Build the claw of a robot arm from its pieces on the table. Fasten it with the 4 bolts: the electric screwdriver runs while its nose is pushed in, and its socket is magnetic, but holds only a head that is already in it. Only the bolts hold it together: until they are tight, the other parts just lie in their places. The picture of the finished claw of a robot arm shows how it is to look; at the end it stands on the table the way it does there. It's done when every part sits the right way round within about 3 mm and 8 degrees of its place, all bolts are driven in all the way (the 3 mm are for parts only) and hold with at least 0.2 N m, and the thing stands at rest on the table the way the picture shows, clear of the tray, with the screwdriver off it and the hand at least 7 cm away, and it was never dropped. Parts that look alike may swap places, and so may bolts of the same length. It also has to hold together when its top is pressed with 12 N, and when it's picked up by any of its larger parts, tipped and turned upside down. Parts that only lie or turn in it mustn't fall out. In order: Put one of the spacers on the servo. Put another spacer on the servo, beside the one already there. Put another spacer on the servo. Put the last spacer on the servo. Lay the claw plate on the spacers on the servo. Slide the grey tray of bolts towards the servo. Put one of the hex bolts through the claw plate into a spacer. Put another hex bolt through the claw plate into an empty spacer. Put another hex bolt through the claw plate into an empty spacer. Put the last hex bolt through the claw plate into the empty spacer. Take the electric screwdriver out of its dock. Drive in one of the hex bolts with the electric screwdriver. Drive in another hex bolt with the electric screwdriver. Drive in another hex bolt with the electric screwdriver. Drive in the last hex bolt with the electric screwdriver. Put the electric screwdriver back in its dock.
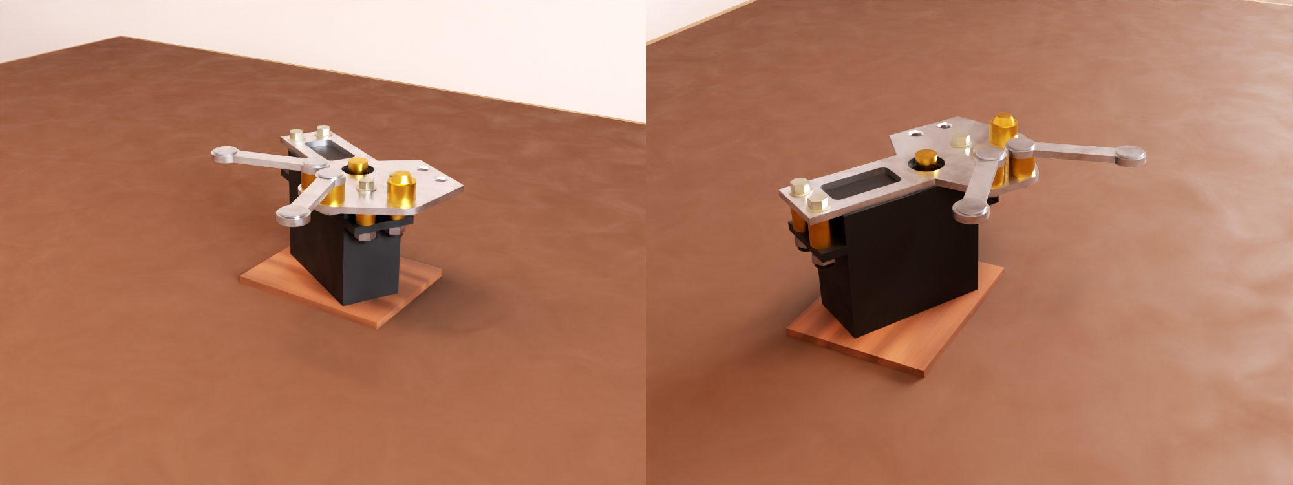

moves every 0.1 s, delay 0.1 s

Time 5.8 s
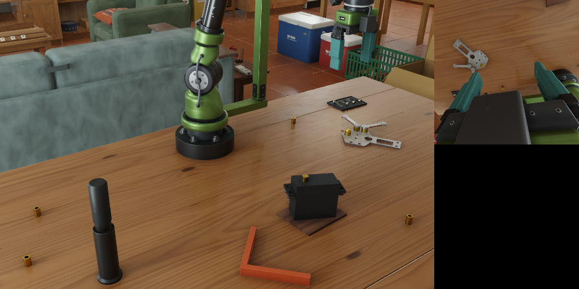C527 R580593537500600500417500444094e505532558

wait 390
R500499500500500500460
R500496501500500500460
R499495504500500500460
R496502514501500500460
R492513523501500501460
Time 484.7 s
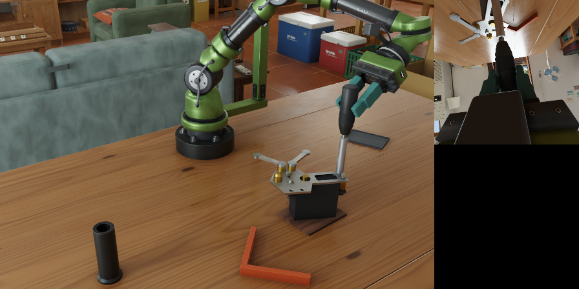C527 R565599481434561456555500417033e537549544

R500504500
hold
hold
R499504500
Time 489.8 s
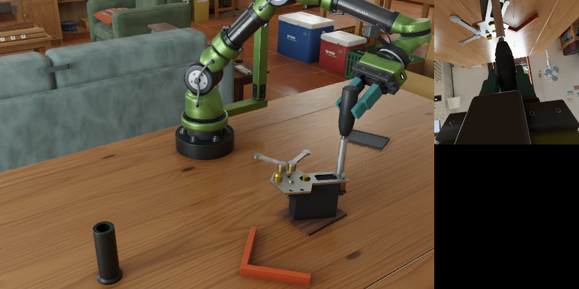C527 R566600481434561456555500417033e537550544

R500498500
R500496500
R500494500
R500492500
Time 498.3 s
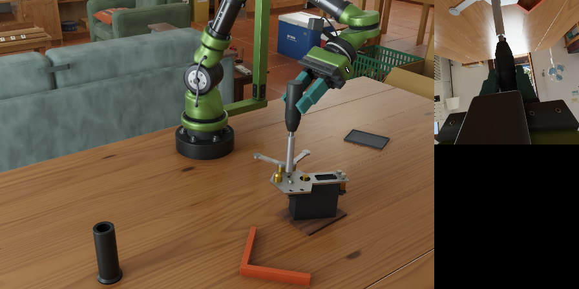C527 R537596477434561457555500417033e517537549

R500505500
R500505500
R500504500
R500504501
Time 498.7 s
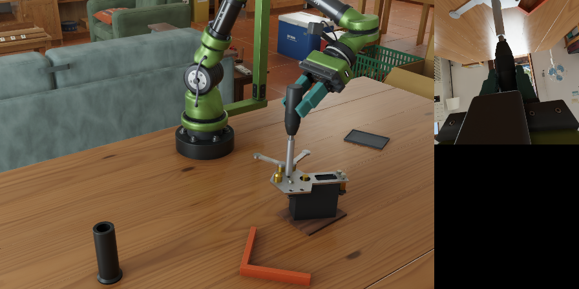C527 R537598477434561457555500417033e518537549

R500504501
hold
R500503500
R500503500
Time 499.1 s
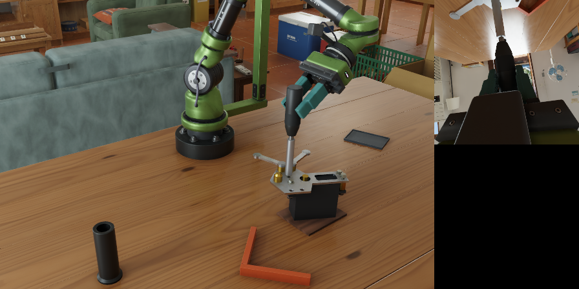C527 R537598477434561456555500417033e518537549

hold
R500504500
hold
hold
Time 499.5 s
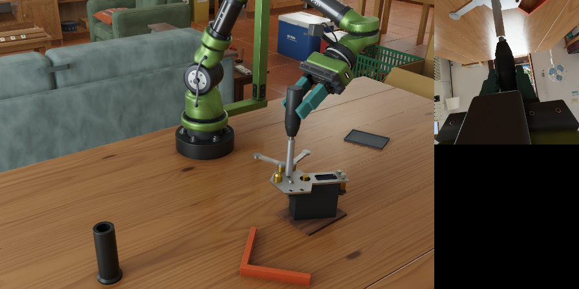C527 R537598477434561457555501417033e518537549

hold
hold
R500504501
hold
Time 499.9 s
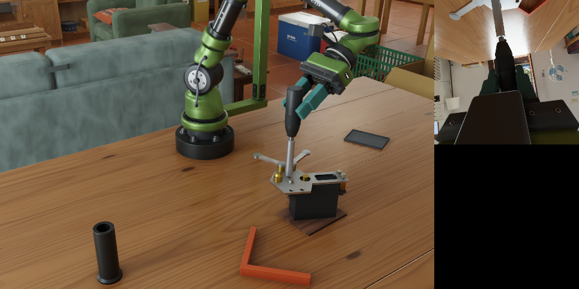C527 R537598477434561457555500417033e518537549

hold
hold
hold
R500504500
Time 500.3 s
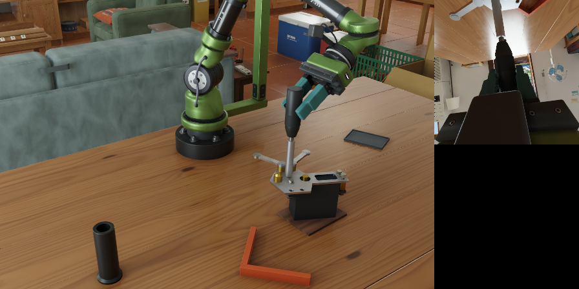C527 R537599477434561456555500417033e518537549

hold
hold
hold
R499504500
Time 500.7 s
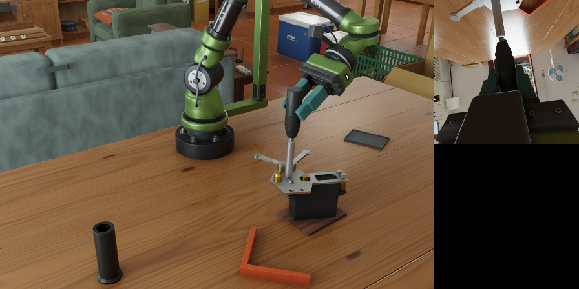C527 R537599477434561457555501417033e518537548

hold
hold
R500503501
hold
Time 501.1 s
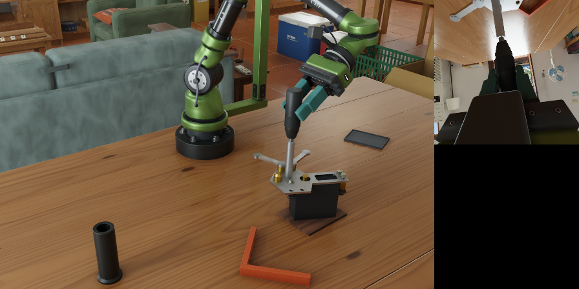C527 R537599477434561457555500417033e518537548

R500504500
R500504500500500500500
hold
hold
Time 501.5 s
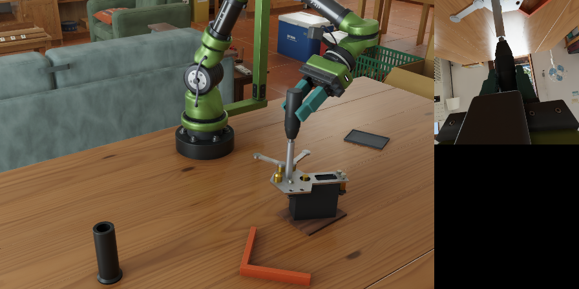C527 R537600477434561456555500417033e518537548

hold
R500504500
R500504500
hold
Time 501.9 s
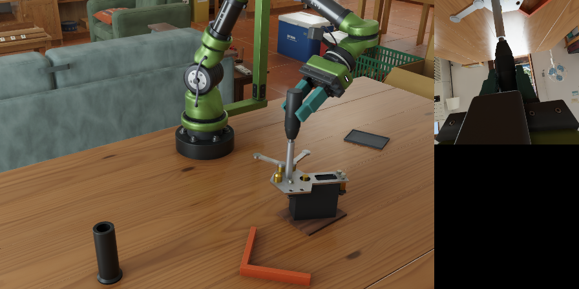C527 R537600477434561456555500417033e519537548

hold
hold
R500504500
hold
hold
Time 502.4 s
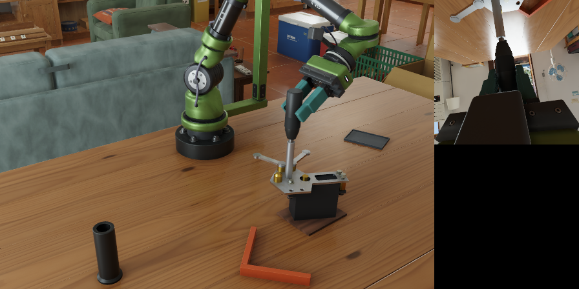C527 R537600477434561457555500417033e519537548

hold
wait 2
R499502500
R498499500
R498496500
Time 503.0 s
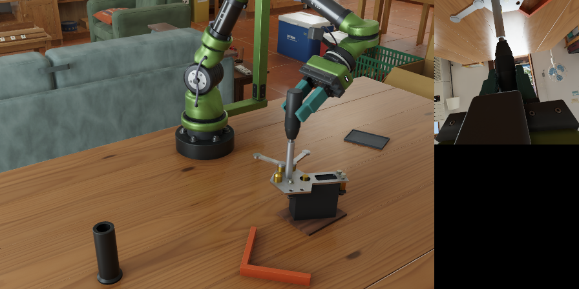C527 R537599477434561456555500417033e518537548

R498495499
R498493499
R499491500
R499494500
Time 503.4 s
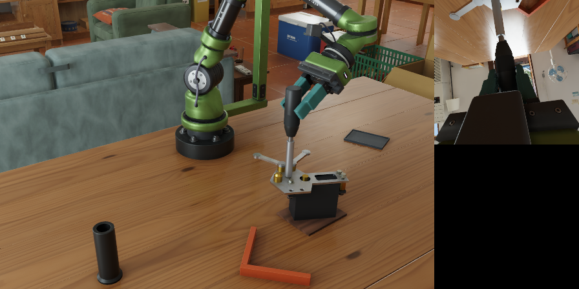C527 R536597477434562457555500417033e517537549

hold
hold
hold
hold
hold
R500499500
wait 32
R501498500
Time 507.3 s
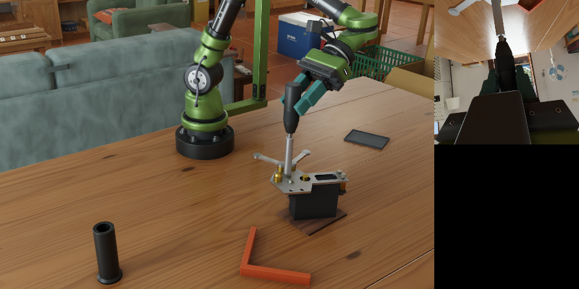C527 R536596477434561457555500417033e517537549

R501495499
R502494494
R503496486
R503501485
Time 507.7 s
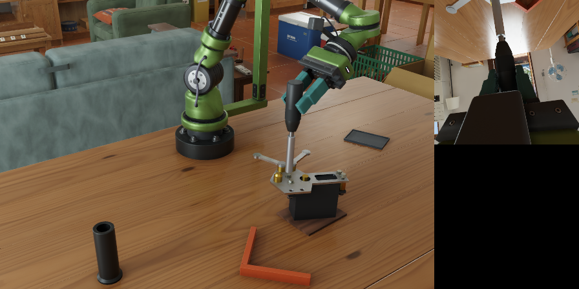C527 R537594474434561457555500417033e518537548

R502505491
R501506496
R501503499
hold
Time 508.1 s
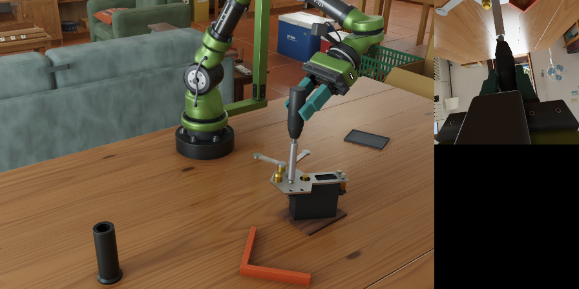C527 R537597472434561457555500417033e520539546

hold
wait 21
R500501500
R500504500
R500505500
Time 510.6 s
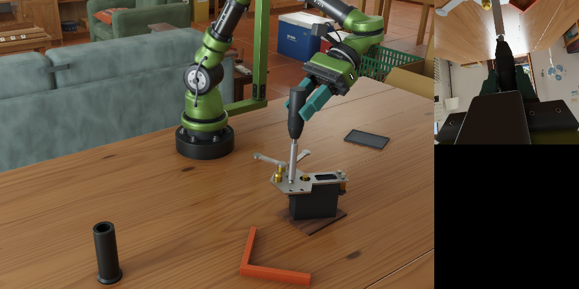C527 R537597472434561456555500417033e520539546

R500505500
R500506501
hold
hold
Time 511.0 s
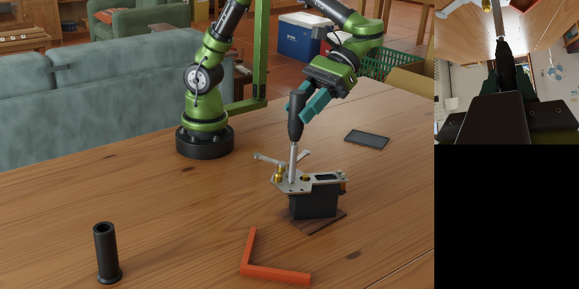C527 R537598472434561456555500417033e521539546

hold
R499504500
R501505501
hold
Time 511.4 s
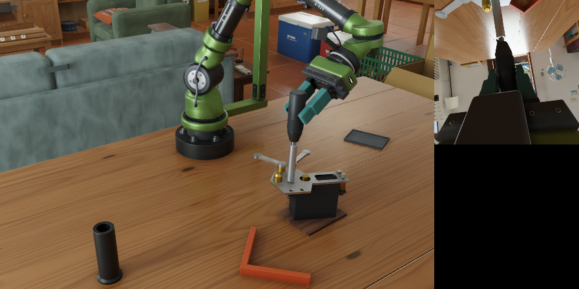C527 R538598472434561456555501417033e521539546

hold
R500502500
R500503500
R500504500
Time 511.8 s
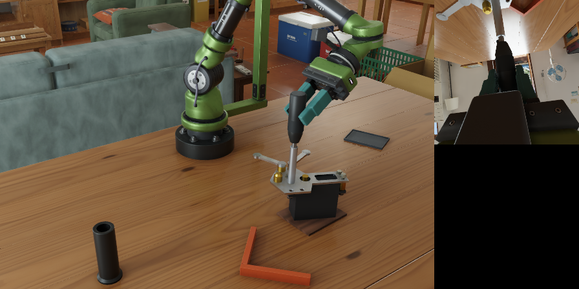C527 R538599472434561456555500417033e521539546

hold
R499503500
R500504500
R500504500
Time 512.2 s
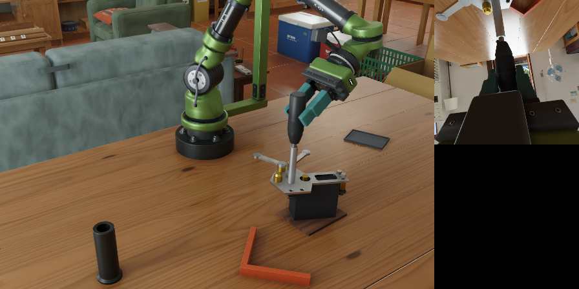C527 R538599472434561456555500417033e521539546

hold
hold
hold
hold
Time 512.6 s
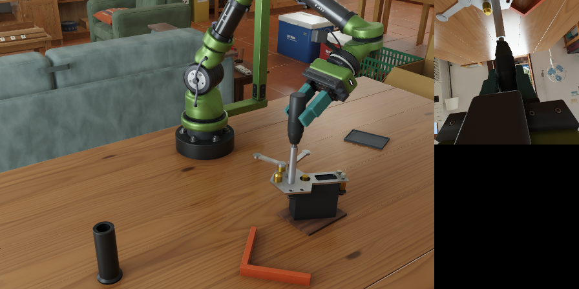C527 R538600472434561456555500417033e521539546

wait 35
R499502500
R499500500
R498497500
R498495500
R498494500
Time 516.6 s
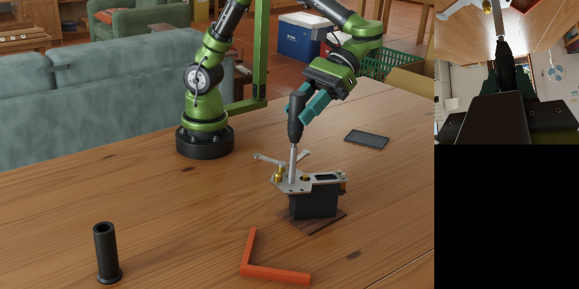C527 R537599472434562456555500417033e520539546

R499491500
R499493500
hold
R501498500
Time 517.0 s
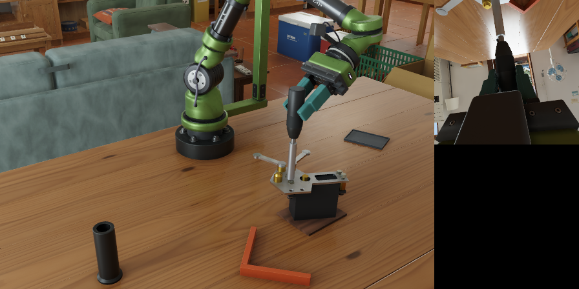C527 R537596472434561457555500417033e520538546

R501499500
hold
hold
hold
hold
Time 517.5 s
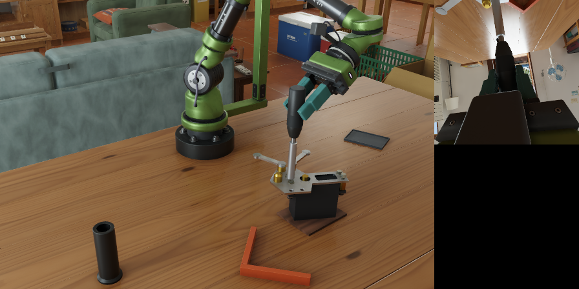C527 R537596472434561457555500417033e520538546

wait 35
R500498500
R500495500
R502492500
R510489501
R520489502
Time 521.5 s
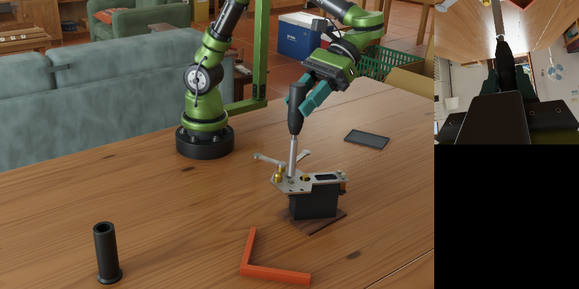C527 R539593472434561457555500417033e520538547

R531494504
R539498505
R543500506
R541501505
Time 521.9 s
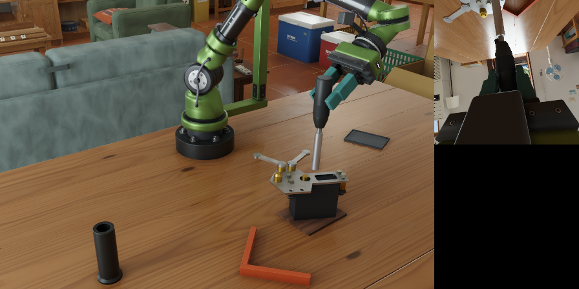C527 R555591474434561457555500416033e531545545

R534503504
R525505503
R513507501
R504507500
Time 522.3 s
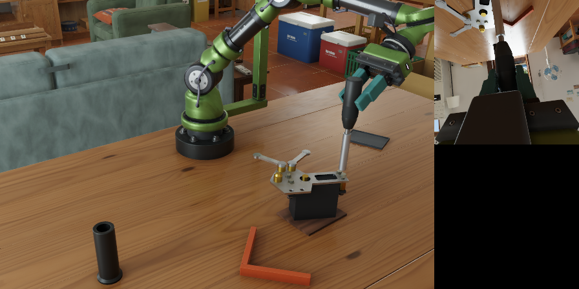C527 R566594476434561456555500417033e540552543

R500505500
hold
hold
hold
hold
